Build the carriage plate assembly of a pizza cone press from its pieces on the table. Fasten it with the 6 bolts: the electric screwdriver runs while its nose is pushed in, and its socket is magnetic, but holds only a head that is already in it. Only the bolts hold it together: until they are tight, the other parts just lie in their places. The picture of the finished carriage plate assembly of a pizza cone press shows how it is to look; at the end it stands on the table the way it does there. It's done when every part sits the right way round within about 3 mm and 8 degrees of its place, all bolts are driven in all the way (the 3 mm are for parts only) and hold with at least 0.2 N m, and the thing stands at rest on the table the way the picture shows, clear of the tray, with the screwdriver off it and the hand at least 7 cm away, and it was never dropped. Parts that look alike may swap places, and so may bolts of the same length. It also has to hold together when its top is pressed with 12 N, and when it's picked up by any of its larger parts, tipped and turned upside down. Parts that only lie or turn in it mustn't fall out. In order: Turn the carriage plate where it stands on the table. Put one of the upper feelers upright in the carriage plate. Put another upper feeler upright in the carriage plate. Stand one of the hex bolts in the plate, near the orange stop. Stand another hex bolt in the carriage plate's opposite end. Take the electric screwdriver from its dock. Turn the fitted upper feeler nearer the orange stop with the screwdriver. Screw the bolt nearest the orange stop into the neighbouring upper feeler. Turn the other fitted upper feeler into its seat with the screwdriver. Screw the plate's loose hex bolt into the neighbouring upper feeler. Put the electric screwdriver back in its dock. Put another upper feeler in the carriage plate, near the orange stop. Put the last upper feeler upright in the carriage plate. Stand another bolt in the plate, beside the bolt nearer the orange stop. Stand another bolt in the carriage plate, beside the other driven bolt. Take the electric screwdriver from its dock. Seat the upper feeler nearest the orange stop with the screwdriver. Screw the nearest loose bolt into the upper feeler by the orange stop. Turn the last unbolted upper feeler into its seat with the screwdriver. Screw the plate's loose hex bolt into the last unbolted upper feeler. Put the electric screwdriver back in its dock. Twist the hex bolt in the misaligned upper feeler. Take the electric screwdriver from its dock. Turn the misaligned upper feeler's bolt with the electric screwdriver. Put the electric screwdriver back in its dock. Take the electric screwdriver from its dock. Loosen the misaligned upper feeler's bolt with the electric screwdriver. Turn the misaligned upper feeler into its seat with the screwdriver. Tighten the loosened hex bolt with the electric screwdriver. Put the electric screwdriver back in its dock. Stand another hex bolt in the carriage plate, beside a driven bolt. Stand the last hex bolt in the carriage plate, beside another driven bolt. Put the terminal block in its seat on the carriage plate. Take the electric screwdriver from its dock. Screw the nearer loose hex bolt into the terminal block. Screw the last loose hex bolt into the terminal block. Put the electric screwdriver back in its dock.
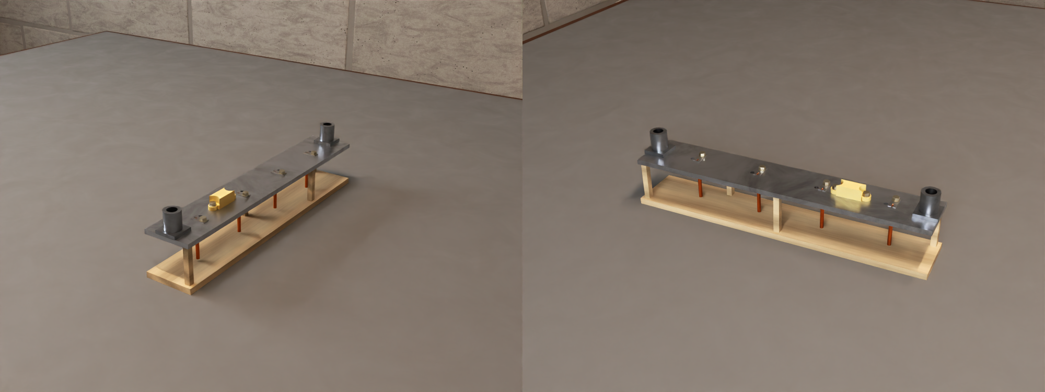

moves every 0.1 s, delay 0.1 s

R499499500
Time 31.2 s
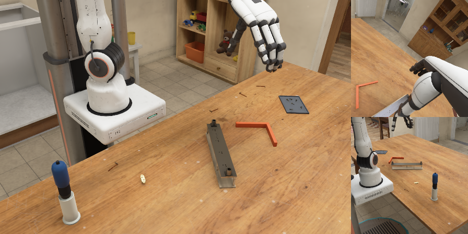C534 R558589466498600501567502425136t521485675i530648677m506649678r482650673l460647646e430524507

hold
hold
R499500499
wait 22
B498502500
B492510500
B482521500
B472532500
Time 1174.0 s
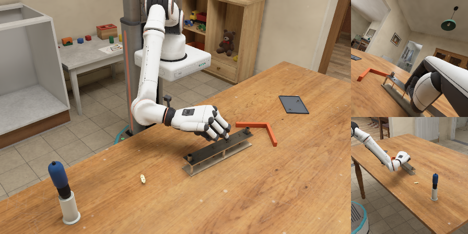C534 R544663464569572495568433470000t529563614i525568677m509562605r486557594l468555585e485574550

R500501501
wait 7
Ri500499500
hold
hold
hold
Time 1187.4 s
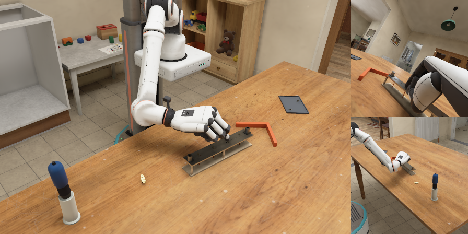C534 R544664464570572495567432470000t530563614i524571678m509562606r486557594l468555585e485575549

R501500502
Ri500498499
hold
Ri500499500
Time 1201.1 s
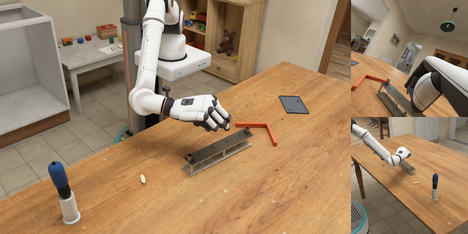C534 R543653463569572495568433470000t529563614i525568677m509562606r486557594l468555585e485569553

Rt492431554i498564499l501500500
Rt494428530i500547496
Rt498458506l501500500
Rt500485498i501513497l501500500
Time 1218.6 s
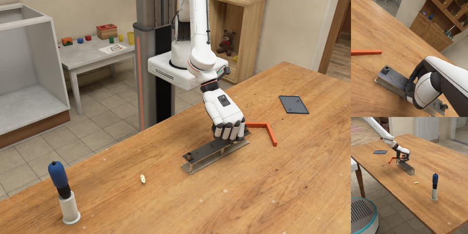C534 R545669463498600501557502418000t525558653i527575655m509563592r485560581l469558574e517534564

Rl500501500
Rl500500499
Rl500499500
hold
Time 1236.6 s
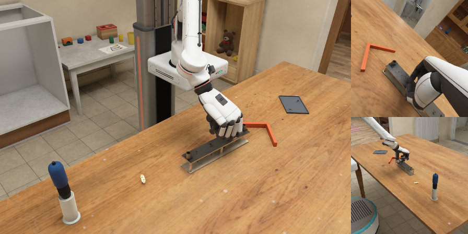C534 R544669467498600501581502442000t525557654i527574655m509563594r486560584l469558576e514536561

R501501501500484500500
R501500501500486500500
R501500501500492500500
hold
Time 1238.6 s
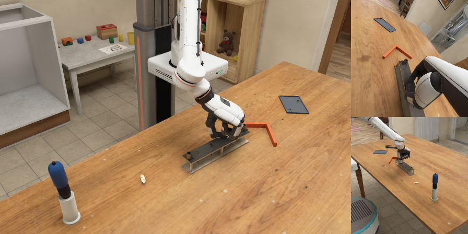C534 R545669467499600499600501499000t524557654i527574655m509562594r486560584l470558576e513545548

R501501501501489500500
hold
hold
hold
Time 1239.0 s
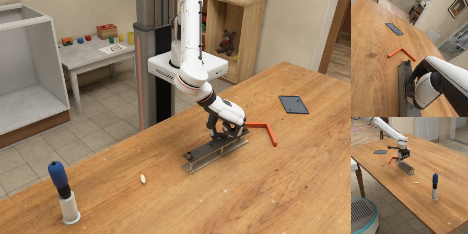C534 R546669468499600499599501512000t524557654i527573655m509562594r486560584l470558576e513548545

hold
hold
hold
hold
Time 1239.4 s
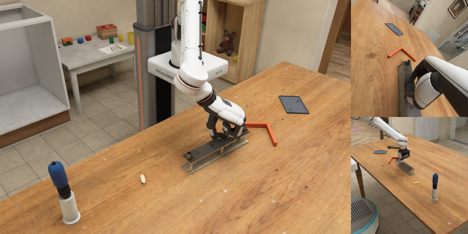C534 R546669468499600500599501512000t524557654i527573655m509562594r486560584l470558576e513549545

hold
hold
hold
hold
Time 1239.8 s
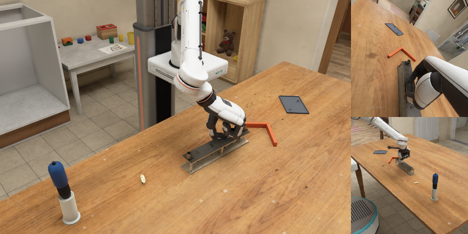C534 R546669468499600500599501512000t524557654i527573655m509562594r486560584l470558576e513549545

hold
hold
hold
hold
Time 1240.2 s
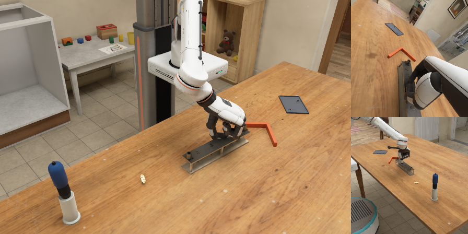C534 R546669468499600500599501512000t524557654i527573655m509562594r486560584l470558576e513549545

hold
hold
hold
hold
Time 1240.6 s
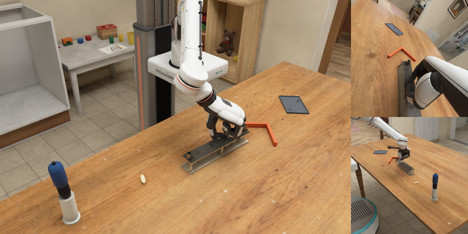C534 R546669468499600500599501512000t524557654i527573655m509562594r486560584l470558576e513549545

hold
hold
hold
hold
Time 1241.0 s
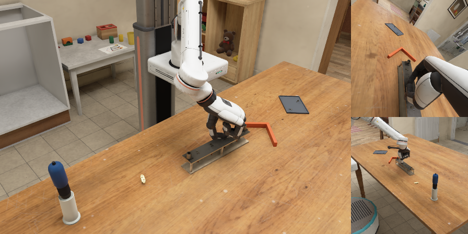C534 R546669468499600500599501512000t524557654i527573655m509562594r486560584l470558576e513549545

hold
hold
hold
hold
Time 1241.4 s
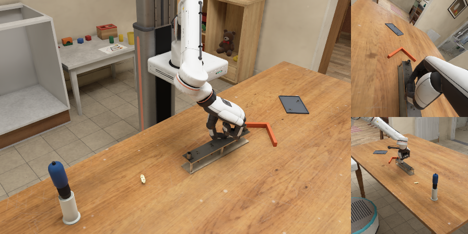C534 R546669468499600500599501512000t524557654i527573655m509562594r486560584l469558576e513549545

hold
hold
hold
hold
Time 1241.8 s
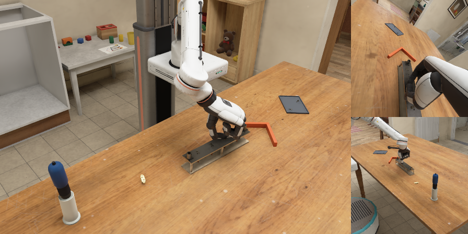C534 R546669468499600500599501512000t524557654i527573655m509562594r486560584l470558576e513549545

hold
hold
hold
hold
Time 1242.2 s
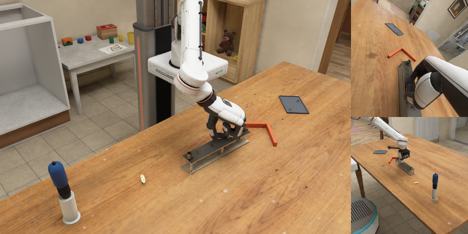C534 R546669468499600500599501512000t524557654i527573655m509563594r486560584l469558576e513549545

hold
hold
hold
hold
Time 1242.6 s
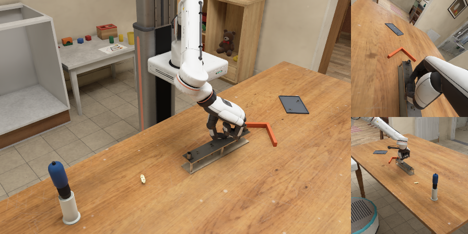C534 R546669468499600500599501512000t524558654i527573655m509563594r486560584l470558576e513549545

hold
hold
hold
hold
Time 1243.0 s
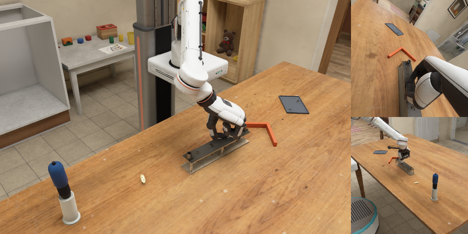C534 R546669468499600500599501512000t524558654i527573655m509563594r486560584l470558576e513549545

hold
hold
hold
hold
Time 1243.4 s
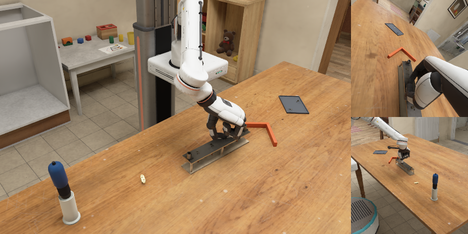C534 R546669468499600500599501512000t524558654i527573655m509563594r486560584l470558576e513549545

hold
hold
hold
hold
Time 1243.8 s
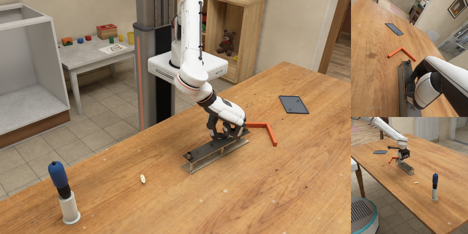C534 R546669468499600500599501512000t524558654i527573655m509563594r486560584l470558576e513549545

hold
hold
R500499501499500500500
hold
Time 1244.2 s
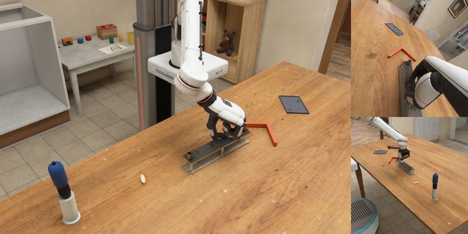C534 R546669468499600500599501512000t524558654i527573655m509563594r486560584l469558576e513549545

hold
R500499500
hold
hold
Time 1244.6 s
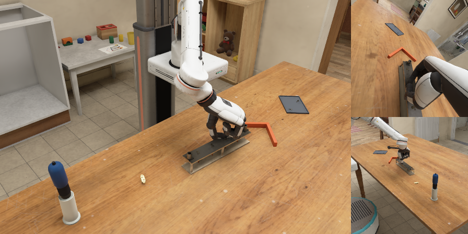C534 R546669468499600499599501512000t524558654i527574655m509563594r486560584l469557576e513548545

hold
hold
hold
Ri500500501
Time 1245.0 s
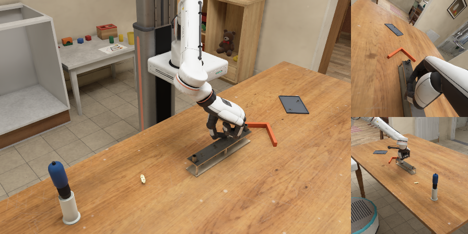C534 R546669468499600500599501512000t524558654i527573655m509563594r486560584l469558576e513549545

hold
hold
hold
hold
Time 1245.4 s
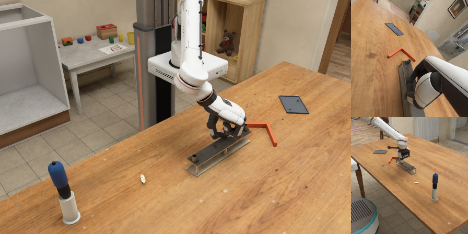C534 R546669468499600499599501512000t524558654i527573655m509563594r486560584l470558576e513548545

hold
hold
hold
hold
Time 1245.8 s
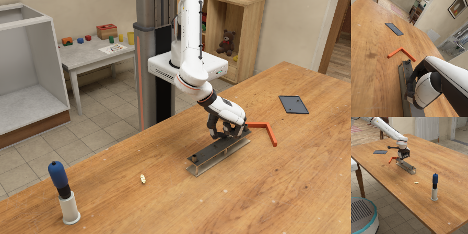C534 R546669468499600499599501512000t524558654i527573655m509563594r486560584l470558576e513548545

hold
hold
hold
hold
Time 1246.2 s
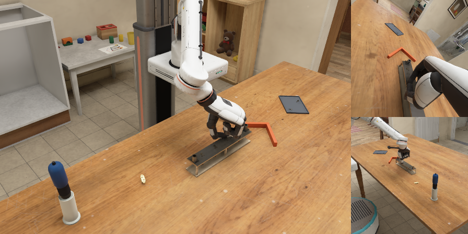C534 R546668468499600499599501512000t524558654i527573655m509563594r486560584l470558576e513548545

hold
hold
hold
hold
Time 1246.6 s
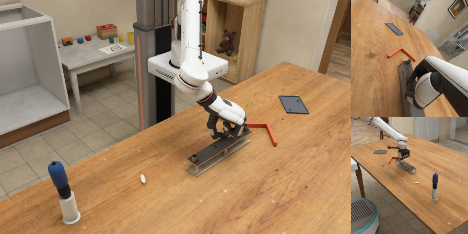C534 R546668468499600499599501512000t524558654i527573655m509563594r486560584l470558576e513548545

hold
hold
hold
hold
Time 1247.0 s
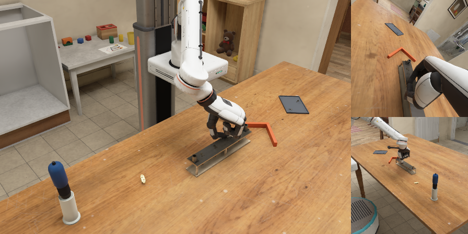C534 R546668468499600499599501512000t524558654i527573655m509563594r486560584l470558576e513548545

hold
hold
hold
hold
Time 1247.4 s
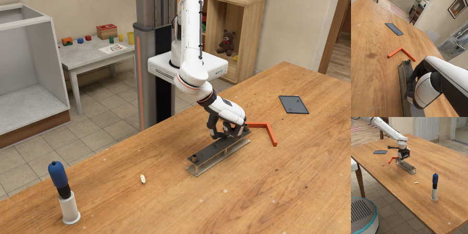C534 R546668468499600499599501512000t524558654i527573655m509563594r486560584l470558576e513548545

hold
hold
hold
hold
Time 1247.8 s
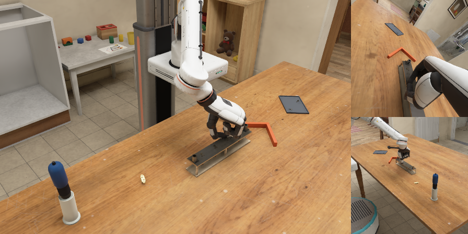C534 R546668468499600499599501512000t524558654i527573655m509563594r486560584l470558576e513548545

hold
hold
hold
hold
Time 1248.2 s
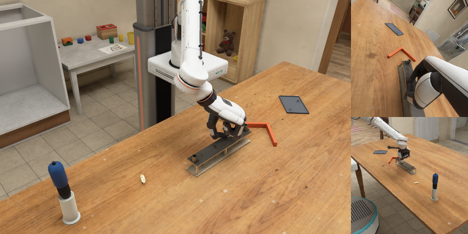C534 R546668468499600499599501512000t524558654i527573655m509563594r486560584l470558576e513548545

hold
hold
hold
hold
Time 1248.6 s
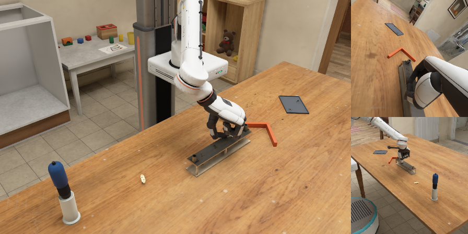C534 R546668468499600499599501512000t524558654i527573655m509563594r486560584l470558576e513548545

hold
Rt500499500i499503501m500500502r500499502l500500502
Rt500495500i499507501m500499507r500498506l501498506
Rt500492501i498510502m499500509r500498509l501498508
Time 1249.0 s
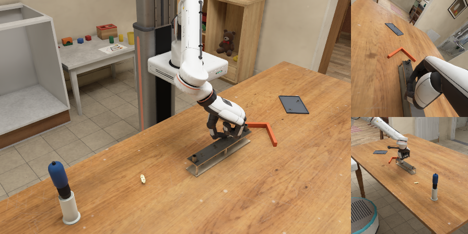C534 R546669468499600499599501512000t524558654i527573655m509563595r486559584l470557576e513548545

Ri498510502m499500508l500499506
Ri498509503m500500503r500500504
Ri499507503m500500502
Ri499506503
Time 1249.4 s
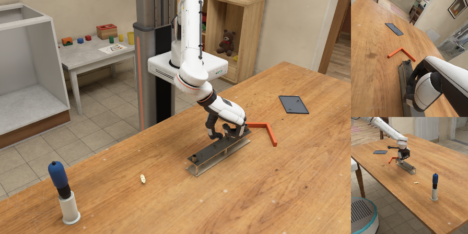C534 R546668468499600499599501512001t524550655i526582655m509562604r486557593l470556584e513548545

Ri499505503
hold
Ri499500502
Ri500499501
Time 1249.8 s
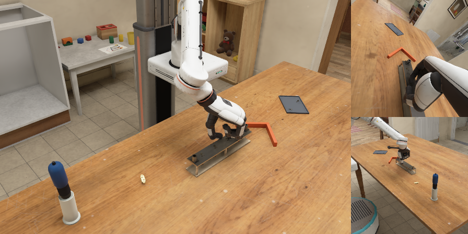C534 R546669468499600499599501512003t524550655i525586657m509562605r486557594l470556584e513548545

hold
Ri500499500
hold
Ri500499501
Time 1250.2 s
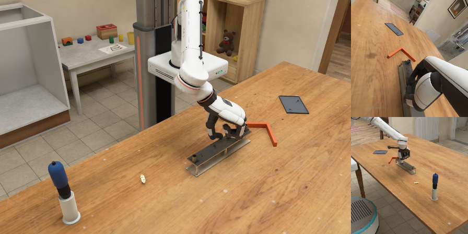C534 R546669468499600499599501512002t524550655i525585657m509562605r486557594l470556584e513548545

hold
R499500502i500499500
R499498502
R499495502
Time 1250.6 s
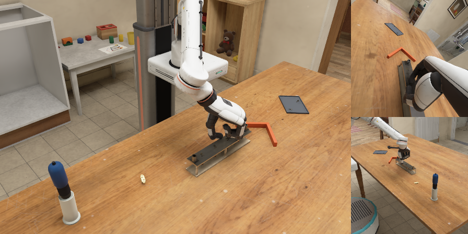C534 R546668468499600499599501512002t524550655i525584657m509562605r486557594l470556584e513548545

R498492501i500499500
R497489499
R496489497t500501500
R495489497
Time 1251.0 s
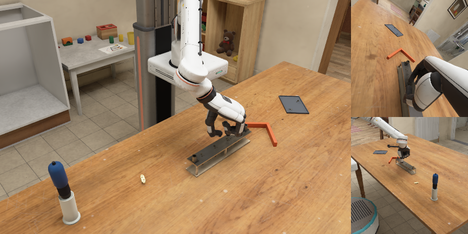C534 R545665467499600499599502512001t524550655i525583657m509562605r486557594l470556584e513547546

R495490497
R496492498
R498494499
R499497500
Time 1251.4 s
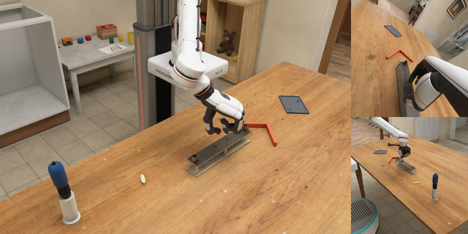C534 R543661466499600499599501512001t524551655i525583657m509562605r486557594l470556584e512547547

hold
hold
hold
hold
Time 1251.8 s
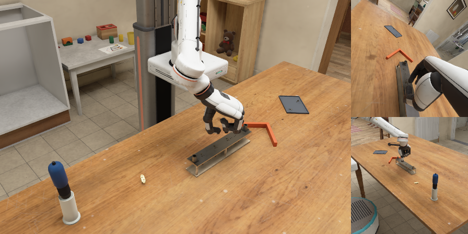C534 R543661466499600499599501512001t524551655i525583657m509562605r486557594l470556584e512547547

hold
hold
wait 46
R500498501
R500495501
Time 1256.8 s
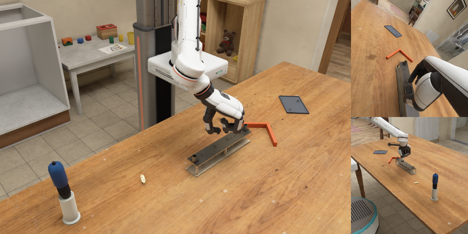C534 R543661466499600499599501512001t524551655i525583657m509562605r486557594l470556584e512547547

R500494501
hold
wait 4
Rt500495505i499505506m500500505r500499501
Rt500478517i496527519m499504528r499497518l501497508
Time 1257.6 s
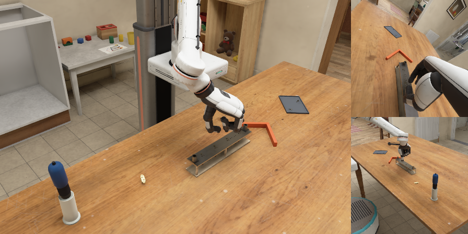C534 R543660466499600499599501512001t524551655i525583657m509562605r486557594l470556584e512546547

Rt500453522i499548521m497534560r497515555l501500537
Rt497447515i502553511m497567563r496556575l496534565
Rt500462504i506532501m497579540r497589556l489577556
Rt498480497i506515497m500553512r499575521l490582524
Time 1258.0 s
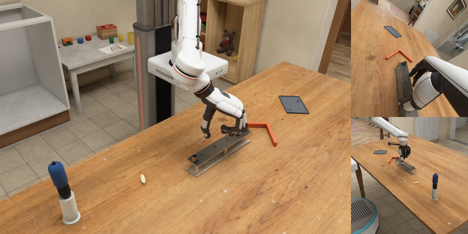C534 R543660466499600499599501512063t524516677i523623679m506579654r485560635l471552610e512546547

Rt499491497i504506498m501525500l494557494
Rr500513498l500520493
Ri501502500l500509495
Rt500499500
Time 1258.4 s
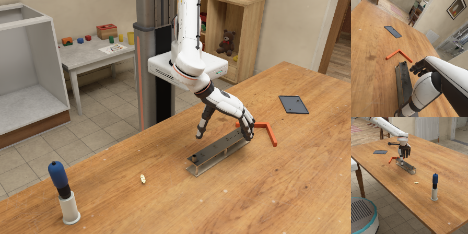C534 R543660466499600499599501512136t522485675i530648677m506648678r482647673l460644648e512546547

R500495502
R500490502
R500485502
R501484502
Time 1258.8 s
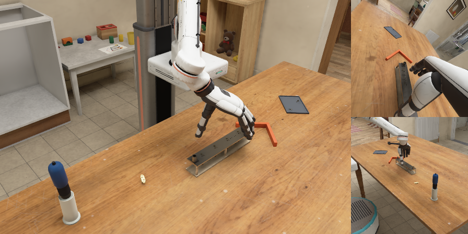C534 R543658466499600499599501512136t522484675i530649677m506649678r482650673l461642648e512546548

R501488501
hold
hold
hold
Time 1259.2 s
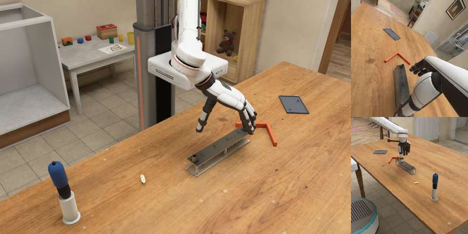C534 R543653466499600499599502512136t522484675i530649677m506649678r482650673l461642648e512544550

hold
B499499500
B495493500
B489483500
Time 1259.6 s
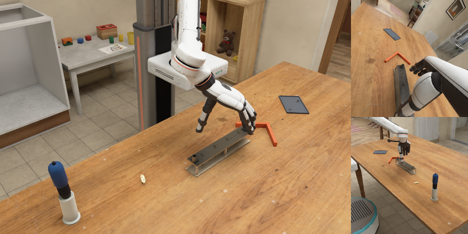C534 R543653466499600499599501512136t522484675i530649677m506649678r482650673l461642648e512544550

B483473500
B477464500
B473458500
R499499501 B469452500
